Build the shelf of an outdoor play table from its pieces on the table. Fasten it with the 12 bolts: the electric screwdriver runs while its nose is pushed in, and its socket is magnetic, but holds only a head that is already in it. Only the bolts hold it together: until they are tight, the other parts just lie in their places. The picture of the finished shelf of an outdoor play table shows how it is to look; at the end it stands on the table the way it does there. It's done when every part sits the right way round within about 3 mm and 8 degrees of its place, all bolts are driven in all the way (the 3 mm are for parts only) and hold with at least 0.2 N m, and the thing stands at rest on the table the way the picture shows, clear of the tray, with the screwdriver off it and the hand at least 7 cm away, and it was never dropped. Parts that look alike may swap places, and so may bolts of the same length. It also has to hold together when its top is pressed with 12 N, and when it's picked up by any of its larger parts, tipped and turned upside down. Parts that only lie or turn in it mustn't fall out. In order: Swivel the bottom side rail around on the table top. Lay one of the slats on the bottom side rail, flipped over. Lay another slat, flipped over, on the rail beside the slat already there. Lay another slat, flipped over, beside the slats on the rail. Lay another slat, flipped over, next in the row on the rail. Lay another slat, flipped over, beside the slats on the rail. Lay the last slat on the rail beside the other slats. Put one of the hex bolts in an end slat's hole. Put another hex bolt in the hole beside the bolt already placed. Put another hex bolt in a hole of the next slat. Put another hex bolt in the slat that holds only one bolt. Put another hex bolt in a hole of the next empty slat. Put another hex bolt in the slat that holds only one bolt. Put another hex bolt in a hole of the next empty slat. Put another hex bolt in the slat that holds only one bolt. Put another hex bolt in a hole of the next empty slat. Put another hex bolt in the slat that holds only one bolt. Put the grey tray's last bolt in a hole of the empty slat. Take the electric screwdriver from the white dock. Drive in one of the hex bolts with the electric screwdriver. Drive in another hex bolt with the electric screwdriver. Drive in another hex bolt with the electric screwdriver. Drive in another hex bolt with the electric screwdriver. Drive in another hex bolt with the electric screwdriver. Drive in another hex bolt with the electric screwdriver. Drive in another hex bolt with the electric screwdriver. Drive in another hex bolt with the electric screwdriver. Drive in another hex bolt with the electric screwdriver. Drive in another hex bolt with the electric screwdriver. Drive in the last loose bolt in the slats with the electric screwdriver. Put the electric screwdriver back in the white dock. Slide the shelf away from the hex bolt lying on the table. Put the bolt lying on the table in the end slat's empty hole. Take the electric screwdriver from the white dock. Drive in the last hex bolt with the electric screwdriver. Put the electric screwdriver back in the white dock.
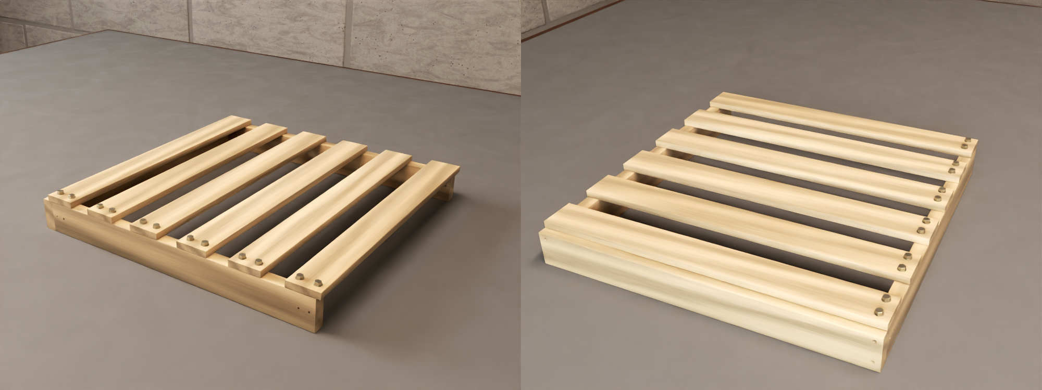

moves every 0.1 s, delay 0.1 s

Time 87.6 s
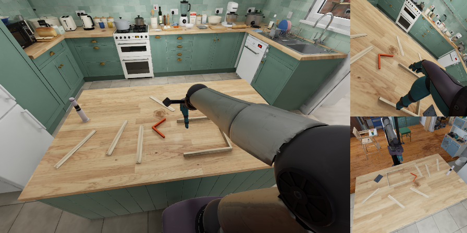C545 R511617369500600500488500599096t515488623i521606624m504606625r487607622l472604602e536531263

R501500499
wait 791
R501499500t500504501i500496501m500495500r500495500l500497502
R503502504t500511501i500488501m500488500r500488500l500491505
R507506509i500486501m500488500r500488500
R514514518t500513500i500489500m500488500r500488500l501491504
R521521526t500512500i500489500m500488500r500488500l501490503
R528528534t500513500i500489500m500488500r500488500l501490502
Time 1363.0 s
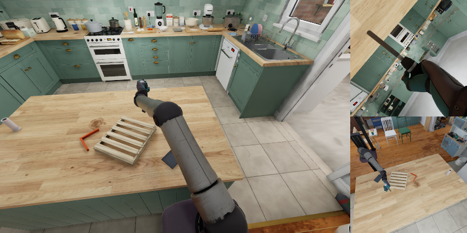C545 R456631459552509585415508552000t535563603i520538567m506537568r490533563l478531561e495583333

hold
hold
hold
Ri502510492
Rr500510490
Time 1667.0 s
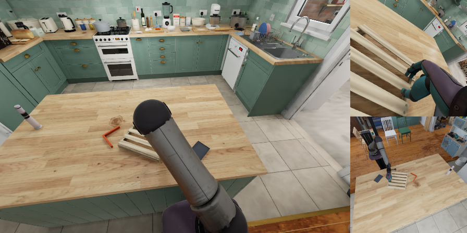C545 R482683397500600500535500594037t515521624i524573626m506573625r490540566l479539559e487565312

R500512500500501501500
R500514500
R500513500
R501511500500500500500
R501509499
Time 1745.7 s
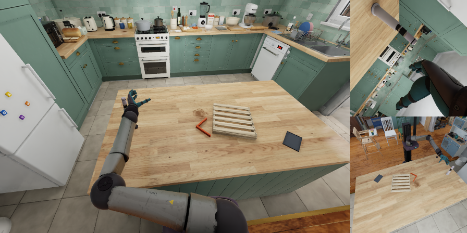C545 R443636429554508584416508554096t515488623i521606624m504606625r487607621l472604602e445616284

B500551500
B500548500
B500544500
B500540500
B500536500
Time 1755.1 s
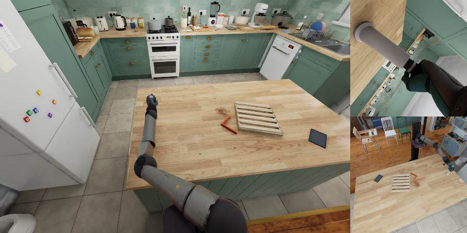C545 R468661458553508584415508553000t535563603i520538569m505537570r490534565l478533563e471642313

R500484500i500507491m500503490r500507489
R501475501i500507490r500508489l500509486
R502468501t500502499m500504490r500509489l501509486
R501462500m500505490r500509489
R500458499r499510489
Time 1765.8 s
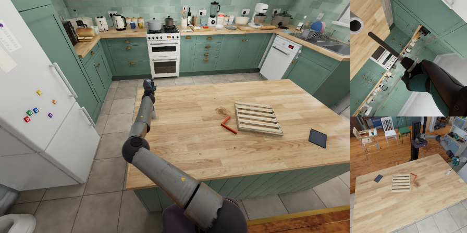C545 R468629459553508585415508552000t535564603i520538567m505537568r491533563l478531560e467609313

hold
Re504491503
Rr499510490
R501499499499500501500e504490503
R501498499e504490503
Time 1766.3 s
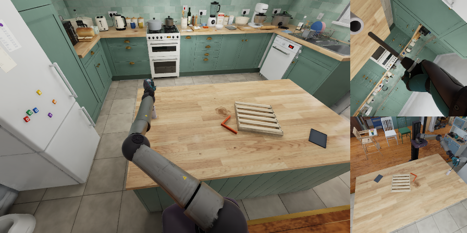C545 R468629459553508585415508552000t535564603i520538567m505537568r491533563l478531560e468605314

Rl501509486e504490503
Re505490503
Re506488504
Re508485505
Re510482506
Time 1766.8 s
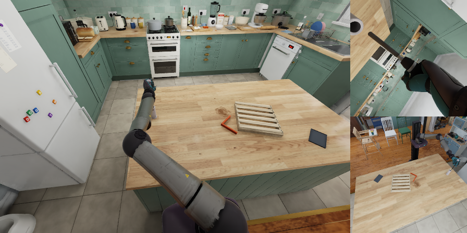C545 R467629459553509585415507552000t535564603i520538567m505537568r491533563l478532560e470600315

Re513479508
Re517475510
Rl500509486e517478510
hold
hold
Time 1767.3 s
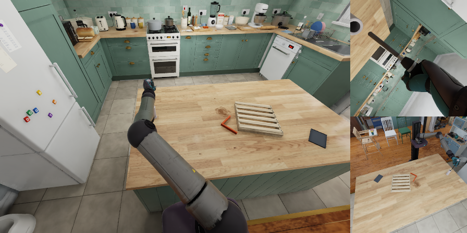C545 R467629459553509585415507552000t535564603i520538567m505537568r491533563l478532560e476590318

hold
hold
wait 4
B500497500
B500490500
B500481500
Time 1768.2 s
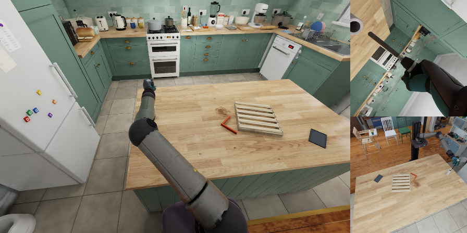C545 R467629459552509585415508552000t535564603i520538567m505537568r491533563l478532560e477590318

B501472500
B501463501
B501455501
B501448501
B501443500
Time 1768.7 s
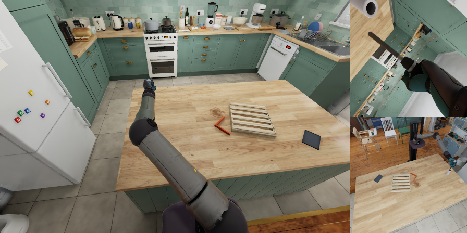C545 R470630466552509585415508552000t535564603i520538567m505537568r491533563l478532560e480591326

Rr498510490 B501438500
Ri501507491 B501434501
B501431501
Rr499510490 B501429501
B501429501
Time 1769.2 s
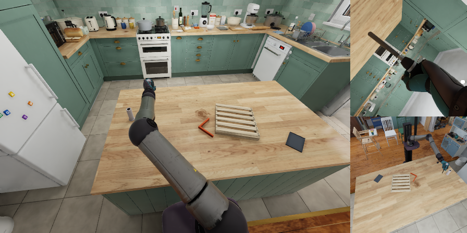C545 R478630461552509585415508552000t535564603i520537567m505537568r490533563l478532560e491590321

Ri500508491 B501430501
B501432501
Rl499509486 B501435501
B502439501
Rr500510490 B501445500
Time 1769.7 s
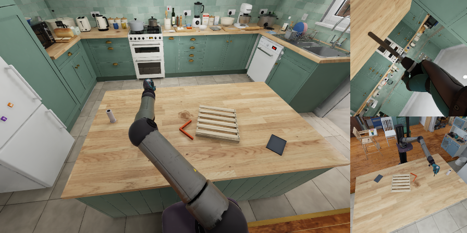C545 R469631460552509585414508551000t535564603i520537567m505537568r490533563l478531560e483592320

B501451500
Rl500509486 B501459500
B501467501
B500475501
B500484500
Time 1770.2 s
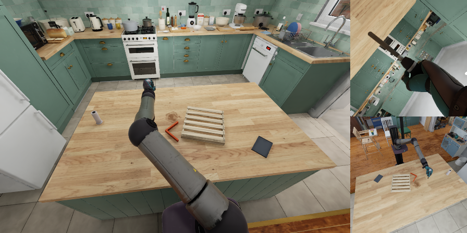C545 R468630461552509585414508551000t535564603i520537567m505537568r491533563l478531560e478591320

B500493500
hold
Ri500508492
hold
Rr499510490l501509486
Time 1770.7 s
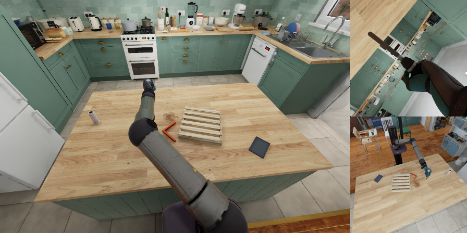C545 R465629463553509584415508552000t535564603i520537567m505537568r491533563l478531560e474590323

hold
hold
hold
hold
hold
hold
hold
hold
Rl500509486
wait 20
Rl499509487
hold
hold
hold
hold
Rl500509486
hold
R505498497
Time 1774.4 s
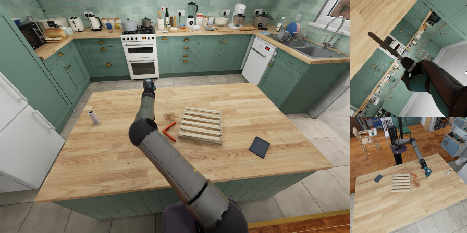C545 R465629463553509584415508552000t535564603i520538567m505537568r491533563l478531560e474590323

R510499494
R521498489r498510490
R532498483
R542497478
R549498473r499510490
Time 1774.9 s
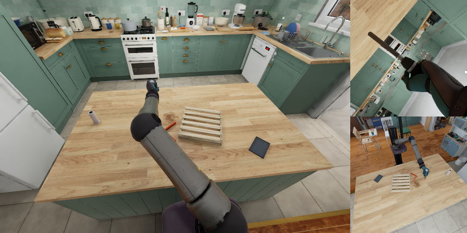C545 R475629458553509584415507552000t535564603i520538567m505537568r490533563l478531560e480579322

R553500471l501509486
R554501471
R555501471i501507491
R556500472
R556499471499500500500r500510490
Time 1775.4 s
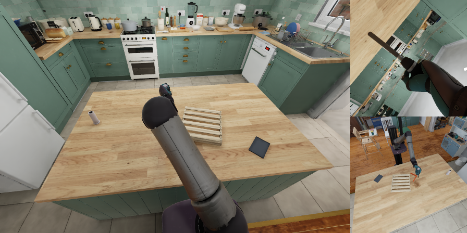C545 R496630445552509585414507551000t535564603i520538567m505537568r490533563l478532560e491566318

R557500471499499500500
R556502471499499500500
R556504471499498500500
R556505472499498499500
R556505472498498499500
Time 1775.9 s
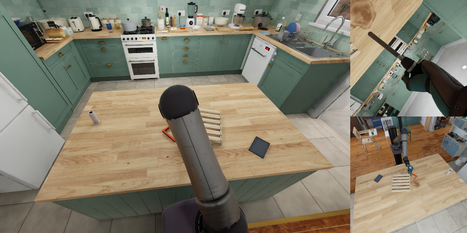C545 R522631432549509587413509549000t535564603i520538567m505537568r491533563l478531560e506555317

R557506472498498499500
R556506471498497499500
R556507470499497499500l500509487
R556507470499497500500i500508492
R556506470499497500500r498511491
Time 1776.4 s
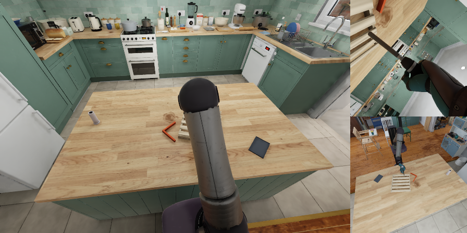C545 R546635419546510588411511545000t535564603i520538567m505537567r491533562l478531560e519552319

R556506471498497499500
R556506471498497499500
R555506470498497499500l499509488
R554506470
R552507471499497500500
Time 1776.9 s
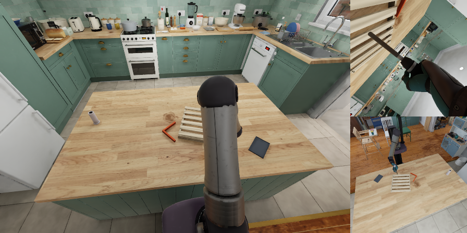C545 R570638407542511590409513540000t535564603i520538567m505537567r490533562l478531560e531553323

R546510475
R537513480499498499500
R525516487499499499500
R514519492l500510488
R505518497r499511492
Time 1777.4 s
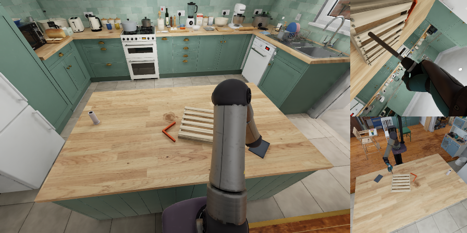C545 R585644399539512591408515537000t535564603i520538567m505537567r490533562l478531560e541559329

R501514498
R500508499
Ri500507491
hold
hold
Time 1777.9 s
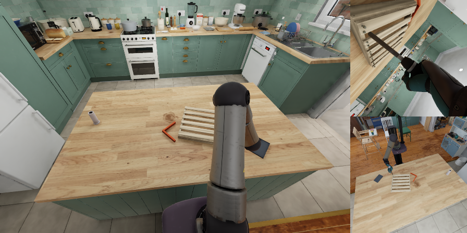C545 R586648399539512591408515538000t535564603i520538567m505537567r491533563l478532560e543562331

hold
hold
hold
hold
hold
Rr499510491
hold
hold
hold
hold
Ri501507491
hold
hold
hold
hold
Rl500510489
hold
Ri500507491
hold
hold
hold
hold
hold
hold
hold
hold
Rl499509488
hold
hold
hold
Rl501508488
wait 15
Rl500508489
hold
hold
hold
Rr500511492
hold
Rr499511492
hold
hold
hold
hold
hold
Rl500508488
Ri501507491r499510491
hold
hold
hold
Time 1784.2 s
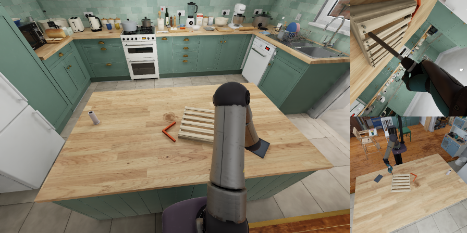C545 R586648399539512591408515538000t535564603i520538567m505537567r491533563l478532560e543562331

hold
hold
Ri500507491
hold
hold
Rr498510491
hold
hold
hold
hold
hold
hold
hold
hold
Rr499511492l501508488
hold
hold
hold
hold
hold
hold
hold
Rr499510491
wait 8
Rl500508489
hold
hold
hold
Rr500511491
hold
hold
hold
hold
Rr499511491
hold
hold
Rr498510491
hold
hold
hold
hold
Rr499511492
hold
hold
hold
hold
hold
Rm501506491
hold
hold
hold
Rm500506491r499510491
hold
hold
hold
hold
hold
Rm499506491
hold
hold
R499501499
R498505498
R497507498
R498507498
R499504498m500506491
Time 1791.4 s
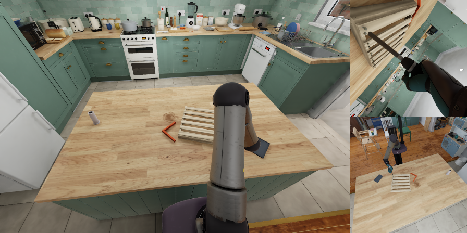C545 R585650399539512591408515538000t535564603i520538567m505537567r491533563l478532560e543563332

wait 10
Rm501506491
hold
hold
hold
Rm500506491l501508488
hold
hold
hold
hold
hold
Rm499506491
hold
Rl500508488
hold
hold
hold
hold
Rm500506491
hold
Rl500508489
hold
hold
hold
Rr498511492
hold
hold
Rm501506491
hold
R499501499
R499502499r499510491
